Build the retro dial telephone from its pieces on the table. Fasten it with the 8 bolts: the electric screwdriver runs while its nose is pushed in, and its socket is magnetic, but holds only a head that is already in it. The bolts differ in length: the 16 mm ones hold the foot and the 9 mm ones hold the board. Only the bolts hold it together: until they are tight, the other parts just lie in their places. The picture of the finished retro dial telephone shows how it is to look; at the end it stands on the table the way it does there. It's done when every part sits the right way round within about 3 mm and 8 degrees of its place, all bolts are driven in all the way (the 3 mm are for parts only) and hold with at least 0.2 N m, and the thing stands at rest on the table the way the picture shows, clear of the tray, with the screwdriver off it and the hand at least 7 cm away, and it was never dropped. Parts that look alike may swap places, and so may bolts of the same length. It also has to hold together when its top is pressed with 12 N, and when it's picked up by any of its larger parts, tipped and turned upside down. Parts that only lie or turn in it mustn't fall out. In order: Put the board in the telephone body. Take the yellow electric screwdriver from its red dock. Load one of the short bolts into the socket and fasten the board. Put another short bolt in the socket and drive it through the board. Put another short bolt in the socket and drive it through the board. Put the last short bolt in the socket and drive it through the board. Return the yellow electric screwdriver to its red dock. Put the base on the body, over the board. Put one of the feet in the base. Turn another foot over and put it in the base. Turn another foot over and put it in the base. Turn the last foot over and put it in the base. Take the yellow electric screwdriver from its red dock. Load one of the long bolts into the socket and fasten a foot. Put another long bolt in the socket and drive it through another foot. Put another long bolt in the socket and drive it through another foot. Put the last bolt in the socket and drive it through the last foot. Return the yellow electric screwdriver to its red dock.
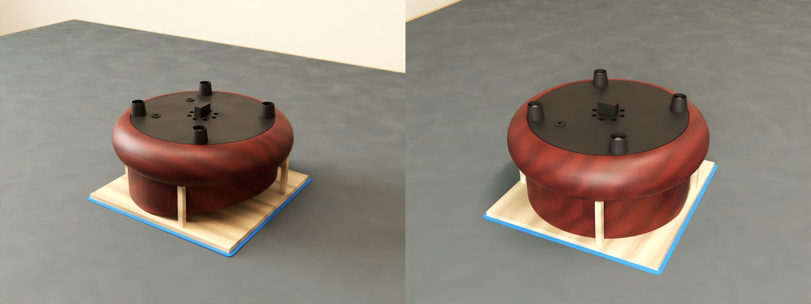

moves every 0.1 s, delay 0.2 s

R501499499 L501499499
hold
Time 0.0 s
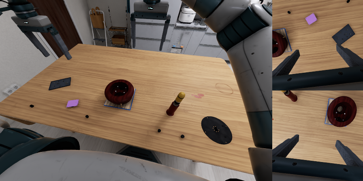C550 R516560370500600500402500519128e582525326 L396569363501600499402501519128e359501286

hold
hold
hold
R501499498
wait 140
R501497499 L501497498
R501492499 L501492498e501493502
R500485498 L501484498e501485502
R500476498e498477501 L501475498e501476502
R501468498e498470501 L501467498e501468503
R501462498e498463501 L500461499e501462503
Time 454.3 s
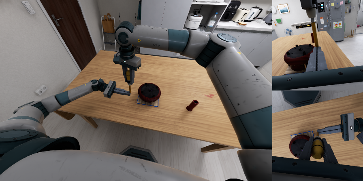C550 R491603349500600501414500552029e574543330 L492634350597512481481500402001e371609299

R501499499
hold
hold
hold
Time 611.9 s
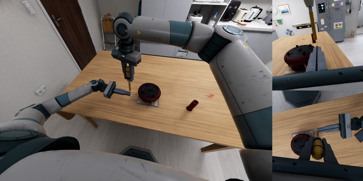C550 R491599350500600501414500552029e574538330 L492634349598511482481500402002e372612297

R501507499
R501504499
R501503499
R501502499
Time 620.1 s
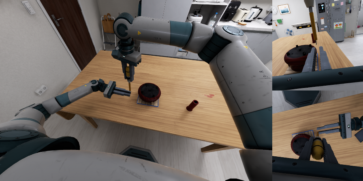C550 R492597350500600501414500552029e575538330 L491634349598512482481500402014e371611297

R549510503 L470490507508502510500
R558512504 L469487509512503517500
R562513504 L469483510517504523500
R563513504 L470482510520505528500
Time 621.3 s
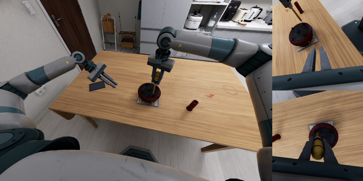C550 R535610354500600501414499552029e613548319 L463620359560579488453523415014e362577310

L465473513513516534500
L467473512511516534500e527470535
L472476510509514529500e522468529
L479481507506511523500e517467522
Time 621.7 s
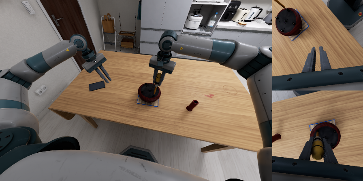C550 R536612354500600501414500552029e613549318 L452612363526596495432515428014e369569320

L486488504504507515500
L493492501
hold
hold
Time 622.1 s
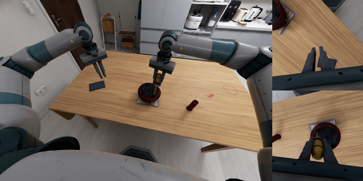C550 R536612354500600501414500552029e613549318 L445607366502600500423502437014e372561325

hold
hold
hold
hold
hold
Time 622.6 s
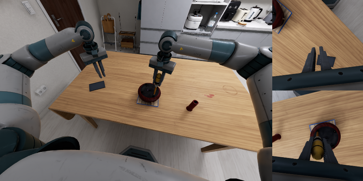C550 R536612354500600501414500552029e613549318 L445607366501600500422501437014e373561326

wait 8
R501500499
R501502498
R500505498
R500506498
R500506499
R500505499
R500503499
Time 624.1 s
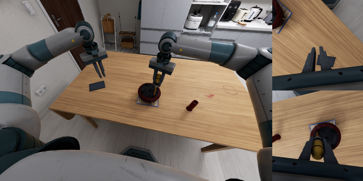C550 R536614354500600501414500552029e613550319 L445607366501600500422501437014e373561326

R500502498
R501501498
R501501498
hold
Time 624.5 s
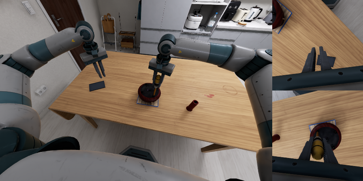C550 R536615354500600501414500552029e613551319 L445607366501600500422501437014e373561326

hold
hold
hold
hold
hold
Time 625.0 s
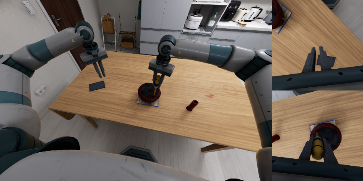C550 R536616354500600501414500552029e613551319 L445607366501600500422501437014e373561326

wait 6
R500499499
R501500499
R500501499
R501501499
R501501499
R501501499
R501501499
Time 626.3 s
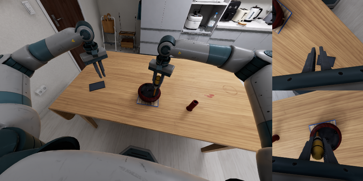C550 R536617354500600501414500552029e613552319 L445607366501600500422501437014e373561326

hold
hold
hold
hold
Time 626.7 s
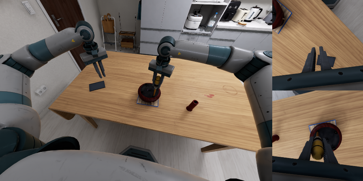C550 R536617354500600501414500552029e613552319 L445607366501600500422501437014e373561326

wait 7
R500499498
R500501498
R500504498
R501506499
hold
R501505499
hold
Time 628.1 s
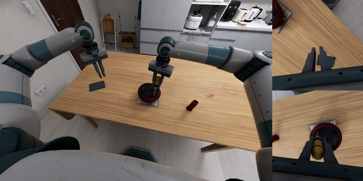C550 R536618354500600501414500552029e613553319 L445607366501600500422501437014e373561326

hold
R501504499
hold
R501505499
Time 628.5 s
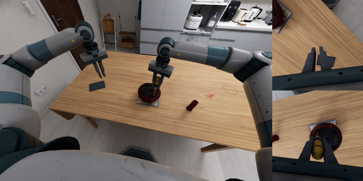C550 R536618354500600501414500552029e613553319 L445607366501600500422501437014e373561326

hold
hold
hold
hold
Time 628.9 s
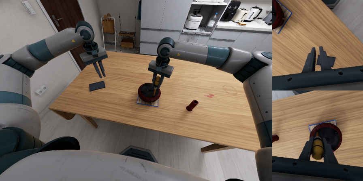C550 R536619354500600501414500552029e613553319 L445607366501600500422501437014e373561326

R501504498
hold
R501505498
hold
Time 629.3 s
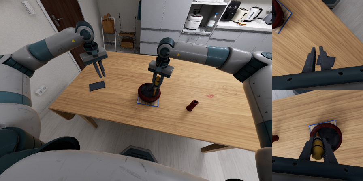C550 R536619354500600501414500552029e613553319 L445607366501600500422501437014e373561326

R501504499
R501504499
hold
R501505499
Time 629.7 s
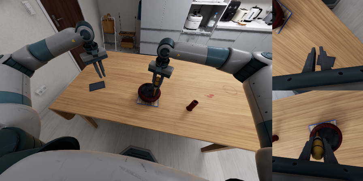C550 R536619354500600501414500552029e613553319 L445607366501600500422501437014e373561326

hold
hold
hold
hold
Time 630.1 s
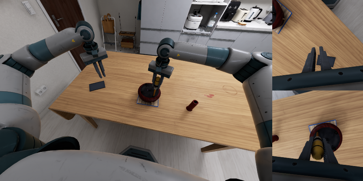C550 R536619354500600501414500552029e613553319 L445607366501600500422501437014e373561326

R501505498
hold
hold
hold
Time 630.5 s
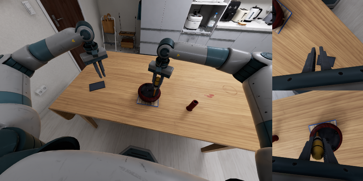C550 R536619354500600501414500552029e613554319 L445607366501600500422501437014e373561326

R501505499
hold
hold
hold
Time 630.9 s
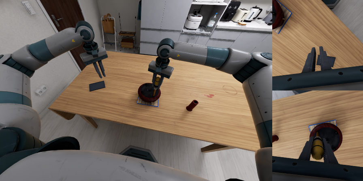C550 R536620354500600501414500552029e613554319 L445607366501600500422501437014e373561326

hold
hold
R501505498
hold
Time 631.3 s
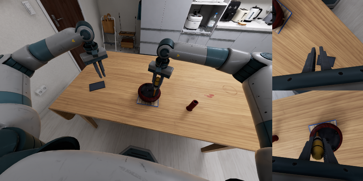C550 R536620354500600501414500552029e613554319 L445607366501600500422501437014e373561326

hold
hold
R501505499
hold
